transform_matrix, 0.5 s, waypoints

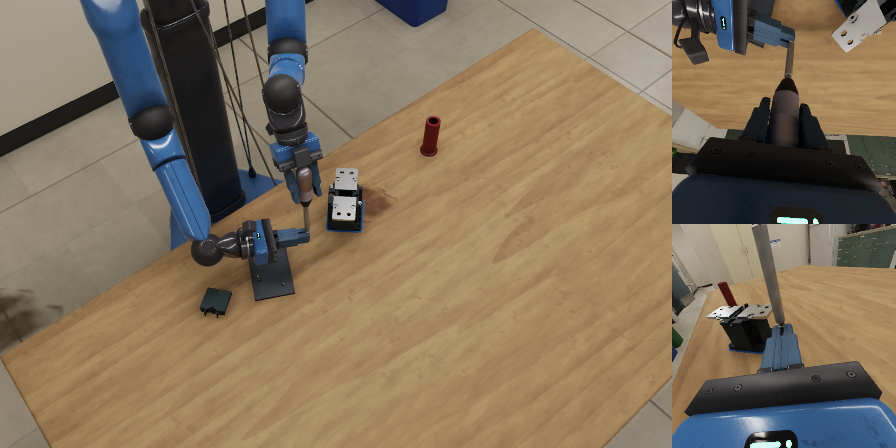R 515 -85 93, 42 90 -11, 91 -42 1, 3. L 526 -78 260, 45 -12 -89, 26 96 0, 39. Base. Camera 1242 -577 1359, -45 37 -81, 64 77 -1
right matrix: 0.042 0.906 0.420 0.515 0.105 -0.422 0.900 -0.085 0.994 0.006 -0.113 0.093; gripper: 0.003
left matrix: -0.854 0.264 0.448 0.526 0.233 0.964 -0.124 -0.078 -0.465 -0.001 -0.885 0.260; gripper: 0.039
base: 0.000 0.000 0.000

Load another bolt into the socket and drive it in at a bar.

right matrix: 0.042 0.906 0.420 0.514 0.106 -0.422 0.900 -0.085 0.994 0.007 -0.113 0.094; gripper: 0.000
left matrix: -0.853 0.265 0.450 0.526 0.233 0.964 -0.126 -0.079 -0.467 -0.002 -0.884 0.257; gripper: 0.001
